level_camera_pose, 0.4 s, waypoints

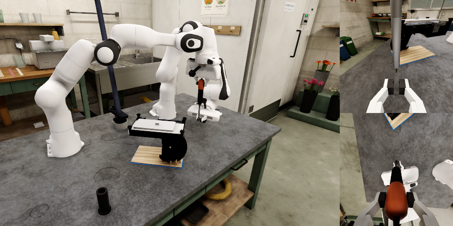R 176 295 1068, -2 100 -3, -75 0 66, 34. L 188 521 1088, -48 15 -86, -87 1 49, 8. Camera 649, 1 41 91, 100 -2 0
R544574517498600497425500566034 L547630522452515414413501549008

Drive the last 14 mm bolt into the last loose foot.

R544571517498600497425501567000 L550631528452515414413501549009
